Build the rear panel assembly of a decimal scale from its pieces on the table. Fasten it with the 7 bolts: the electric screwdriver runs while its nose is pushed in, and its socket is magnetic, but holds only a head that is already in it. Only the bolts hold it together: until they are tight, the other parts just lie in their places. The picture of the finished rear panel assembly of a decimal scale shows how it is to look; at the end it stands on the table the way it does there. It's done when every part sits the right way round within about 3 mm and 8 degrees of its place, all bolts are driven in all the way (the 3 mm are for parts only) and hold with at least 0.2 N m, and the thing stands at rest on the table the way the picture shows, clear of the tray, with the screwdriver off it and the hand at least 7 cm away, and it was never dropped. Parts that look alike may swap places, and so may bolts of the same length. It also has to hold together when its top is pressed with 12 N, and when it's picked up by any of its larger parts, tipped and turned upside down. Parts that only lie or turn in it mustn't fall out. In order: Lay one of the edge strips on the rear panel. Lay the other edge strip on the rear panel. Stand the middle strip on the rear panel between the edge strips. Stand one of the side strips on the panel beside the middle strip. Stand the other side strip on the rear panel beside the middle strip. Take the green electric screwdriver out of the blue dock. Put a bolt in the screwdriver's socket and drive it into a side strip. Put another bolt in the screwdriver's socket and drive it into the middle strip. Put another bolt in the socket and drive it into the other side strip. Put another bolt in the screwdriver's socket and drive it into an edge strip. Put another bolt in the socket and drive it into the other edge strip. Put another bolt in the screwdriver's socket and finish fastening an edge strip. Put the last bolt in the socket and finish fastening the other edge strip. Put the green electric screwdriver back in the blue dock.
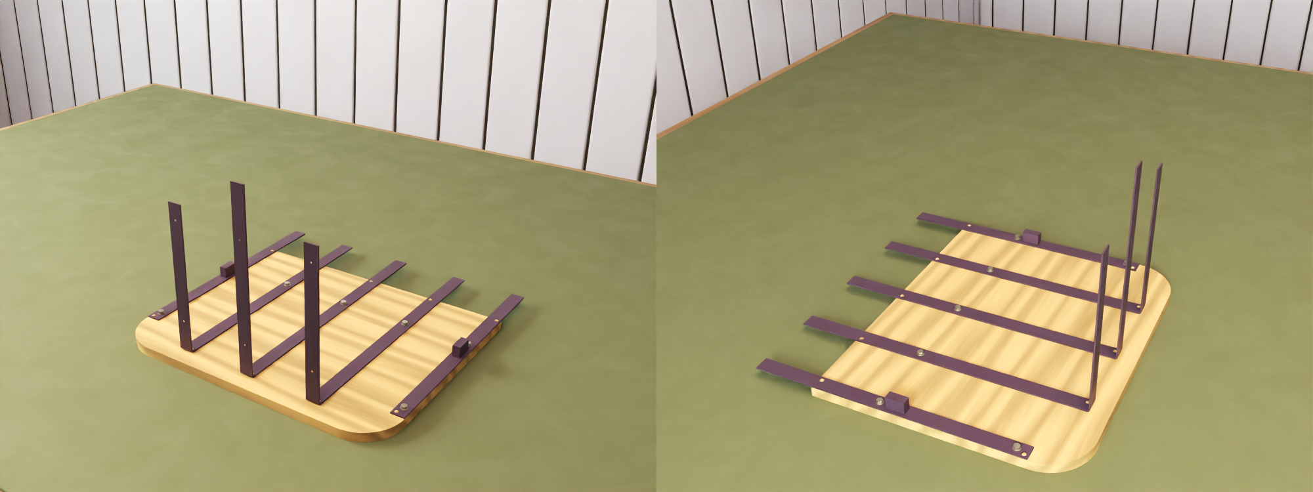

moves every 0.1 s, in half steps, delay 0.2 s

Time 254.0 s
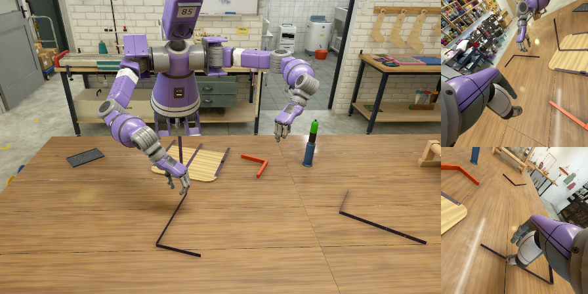C530 R466675479500600500596500474030t515525624i521569625m503570626r488570622e394629538 L565642519500600500571499571011t515472624i515435626m507457574r490459566e571590605

hold
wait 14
R501508501
R503526503
R506544506
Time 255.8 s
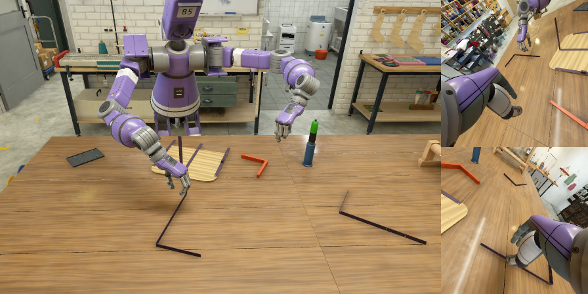C530 R466675479500600499597500474030t515525624i521569625m503570626r488570622e394629538 L565642519501600500570499571011t515472624i515435626m507457574r490459566e571590605

R507554507
R507554507501498501500
R503546503
R501536501500500500500
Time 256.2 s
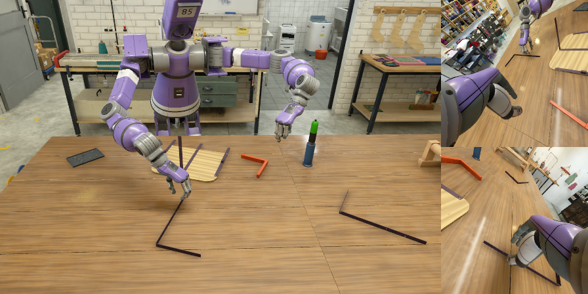C530 R467683480500600499597500474030t515525624i521569625m503570626r488570622e396632539 L565642519501600500570499571011t515472624i515435626m507457574r490459566e571590605

R500530500
R500520500
hold
hold
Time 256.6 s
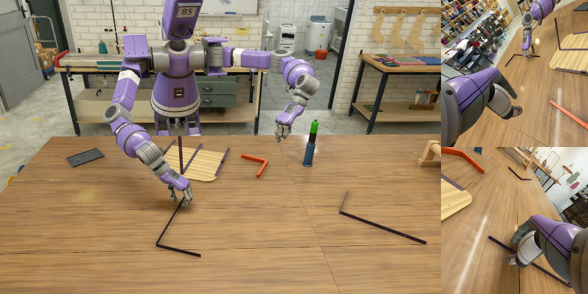C530 R467692480500600500597500474030t515525624i521569625m503570626r488570622e399635541 L565642519501600500571499571011t515472624i515435626m507457574r490459566e571590605

Rt500503500i500497500m501496499r500497500
R500502500t500505500i500495500m501494499r500495500
Rt500505500i500495500r500495500
Rt500505500i500495500m500496500r500495500
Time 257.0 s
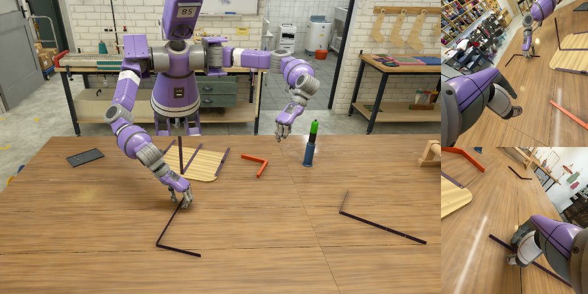C530 R468693480500600500597500474026t515526624i521567625m504567625r488568622e399635541 L565642519501600500570499571011t515472624i515435626m507457574r490459566e571590605

Rt500504500i500495500m500496500r500495500
Rt500504500i500495500m500496500r500495500
Rt500504500i500495500m500496500r500495500
Rt500504500i500495500m500496500r500495500
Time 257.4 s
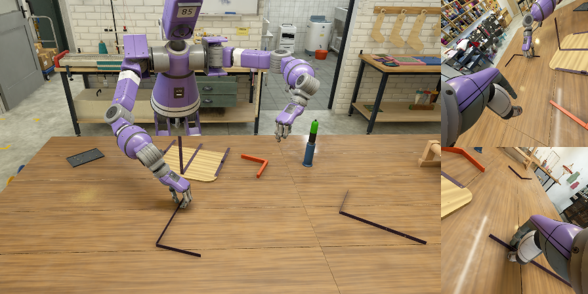C530 R468693480500600500597500474014t515532624i521561625m504561625r488561622e399635541 L565642519501600500570499571011t515472624i515435626m507457574r490459566e571590605

Rt500504500i500495500m500496500r500495500
Rt500504500i500494500m500496500r500494500
Rt500505500i500495500m500496500r500495500
Rt500505500m500496500
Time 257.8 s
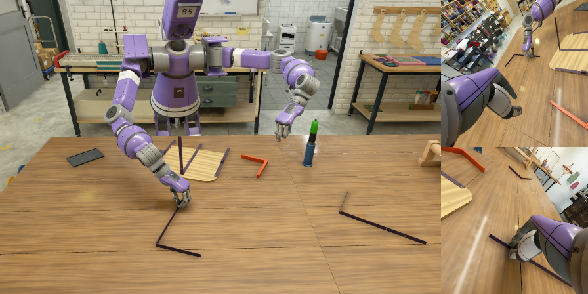C530 R468693480500600500597500474004t515537624i521555626m504556625r488555622e399635541 L565642519501600500570499571011t515472624i515435626m507457574r490459566e571590605

Rt500501499m499500500
Rt500506498i499495498r500497499
Rt501510496i499493497m500499499
Rt501513495i499492497m501498499r500497499
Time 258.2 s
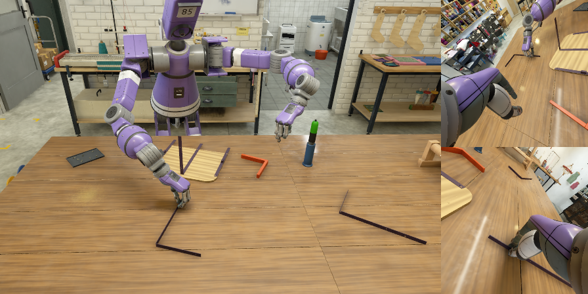C530 R468693480500600500597500474000t515538625i521552626m504554625r487552622e399635541 L565642519501600500570499571011t515472624i515435626m507457574r490459566e571590605

hold
Rm500498499r501496498
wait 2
Rr501497499
R494498503
R486500508
R477500514
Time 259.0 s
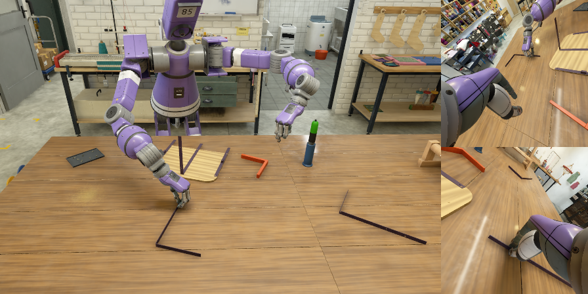C530 R468693480500600500597500475000t515539624i521551626m504552624r487552622e399635541 L565642519501600500570499571011t515472624i515435626m507457574r490459566e571590605

R471500516
R463500522r500496498
R453500526
R447498529e437500519
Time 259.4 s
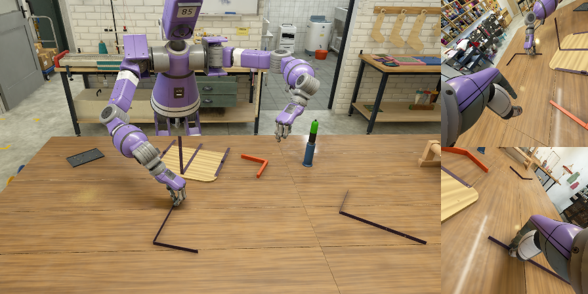C530 R462693483500600500597500475000t515540624i521551626m504553624r488552623e393636542 L565642519501600500571499571011t515472624i515435626m507457574r490459566e571590605

R444498532
R444500532
R444502532
R443500530
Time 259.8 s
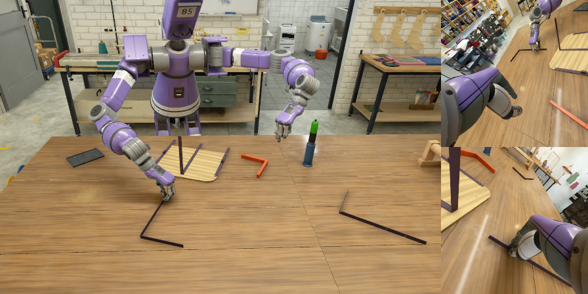C530 R451692490500600499597500474000t515540624i521551626m504552624r487552622e380637547 L565642519501600500571499571011t515472624i515435626m507457574r490459566e571590605

R441500532
R443500530r501496498
R444500532
R444500532t500512496
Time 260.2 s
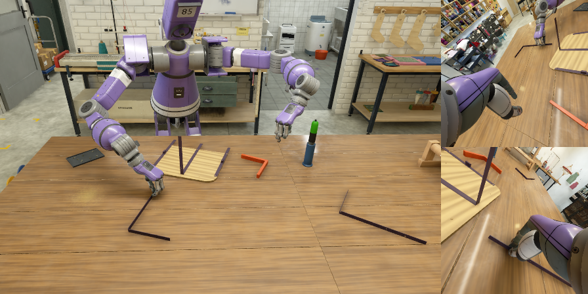C530 R439693496500600500597500474000t515540624i521551626m504552624r487552622e368636553 L565642519501600500571499571011t515472624i515435626m507457574r490459566e571590605

R443500530
R444500532
R444500532
R447500529
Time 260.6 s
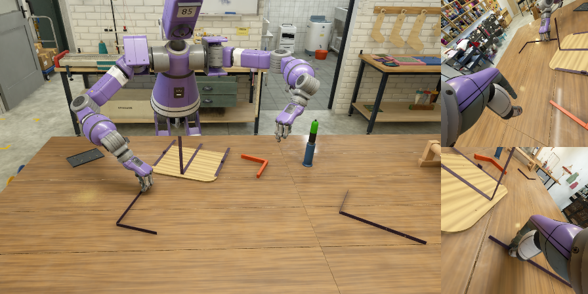C530 R427692503500600499597500474000t515540624i521551626m504552624r487552622e357633560 L565642519501600500571499571011t515472624i515435626m507457574r490459566e571590605

R457500525
R467500518
R476500512
R484500510
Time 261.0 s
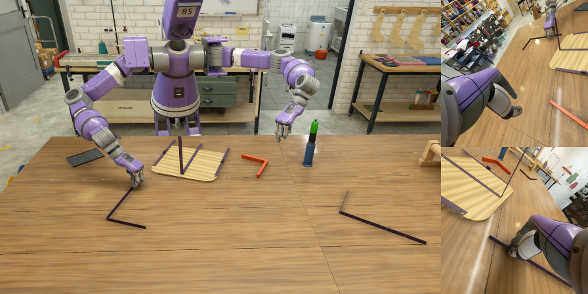C530 R417692509500600500597500474000t515540624i521551626m504552624r487552622e348628567 L565642519501600500571499571011t515472624i515435626m507457574r490459566e571590605

R487500507t500509497i500494498m500499500r501497499
R490500504t500504499i500498499r500499500
Rt500499500i500501500m500501500r500501500
R500500500t500499500
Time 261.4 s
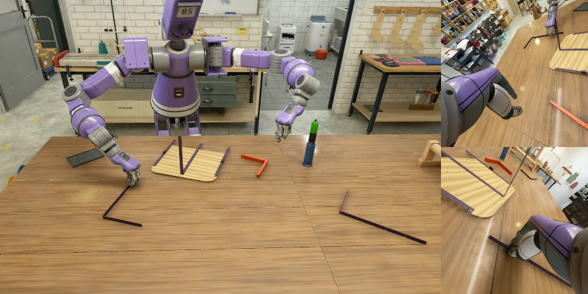C530 R413692511500600500597500475000t515540624i521551626m504553625r487552622e345626569 L565642519501600500570499571011t515472624i515435626m507457574r490459566e571590605

Rt500498500i500502500m500502500r500502499
Rt500498500i500502500m500503500r500503500
Rt500495500i500506500m500506500r500506500
Rt500490500i500515501m500511501r500511500
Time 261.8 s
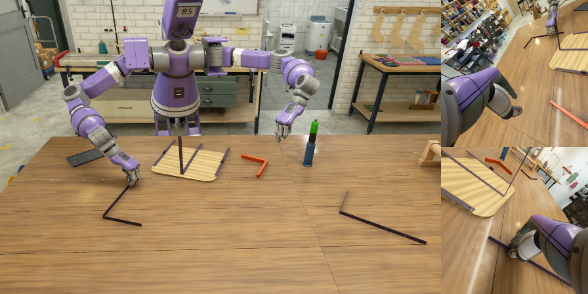C530 R413692511500600500597500474002t515537624i521553626m504554625r487554622e344625569 L565642519501600500570499571011t515472624i515435626m507457574r490459566e571590605

Rt500488500i500515500m500513501r501508499
Rt500492500r500509500
Rm500504500r500507500
hold
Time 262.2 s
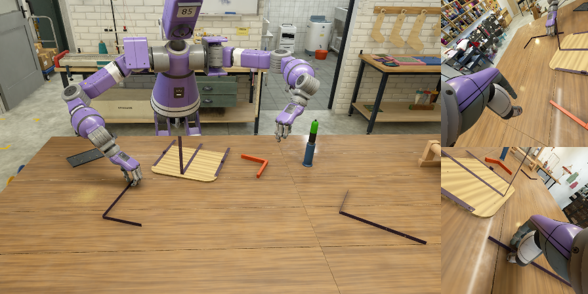C530 R413692511500600500597500474026t515526624i521567626m504567625r488564621e344625569 L565642519501600500570499571011t515472624i515435626m507457574r490459566e571590605

Rr500502500
hold
R500498500t500499500i500501500m500502500r500501500
R500486500t500493500i500506500m500507500r500507500
R500468500i500506500m500507500
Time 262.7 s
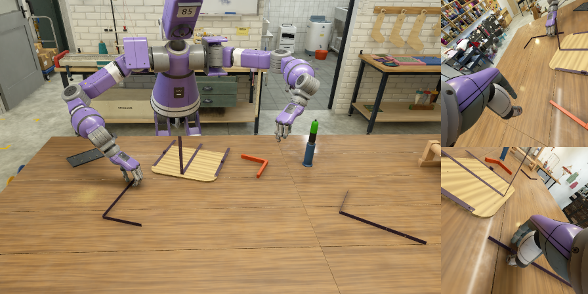C530 R413692511500600500597500474030t515524624i521570626m504569625r487570622e344625569 L565642519501600500570499571011t515472624i515435626m507457574r490459566e571590605

R500454500
R500448500e487468496
R501454501
R500464500
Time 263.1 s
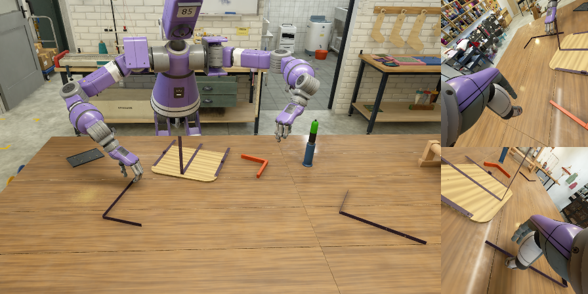C530 R413685511500600500597500474043t515518624i521576626m504576625r487577622e343623569 L565642519501600500571499571011t515472624i515435626m507457574r490459566e571590605

R500480500
hold
hold
hold
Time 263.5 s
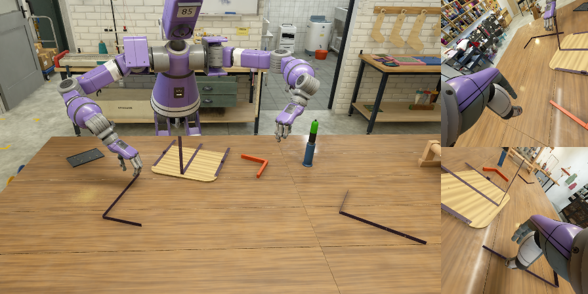C530 R413679511500600500597500474044t515517624i521576626m504576625r487577622e341618569 L565642519501600500570499571011t515472624i515435626m507457574r490459566e571590605

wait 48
R501490496500504500500t500507500i500494500m500495500r500495500
R503470486500510500500
R505450473500518500500m500495500r500495500
R508438462501528499500t500503499i500497499m500499499r500497500
R509440455500536497500t501507499i500495499m500498500
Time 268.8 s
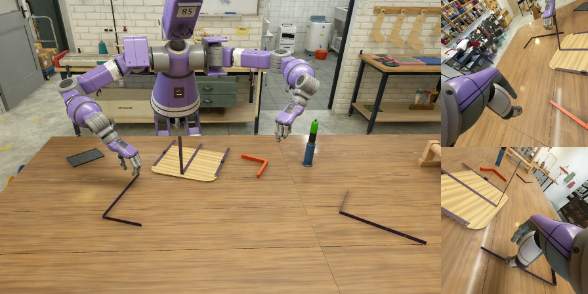C530 R414676510500600500596500471035t515522625i521571626m504573625r487573622e341618568 L565642519501600500571499571011t515472624i515435626m507457574r490459566e571590605

R509456449500538497500t500499500i500499500
R509476449500538500500t500498500i500501500
R511492448500538500500
R509502449500538500500t500499500
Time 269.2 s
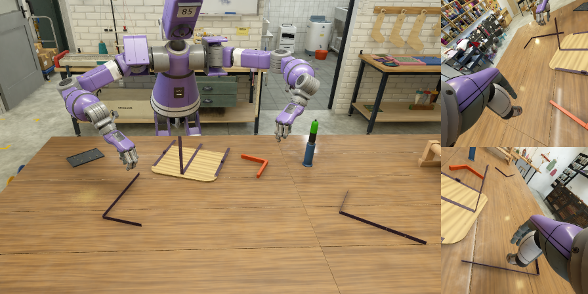C530 R415664501501600500586499449026t515527624i521567625m504570625r487570622e343616565 L565642519501600500570499571011t515472624i515435626m507457574r490459566e571590605

R511504448500540497500
R511504448499540499500
R511504448500538500500
R512506449500538500500
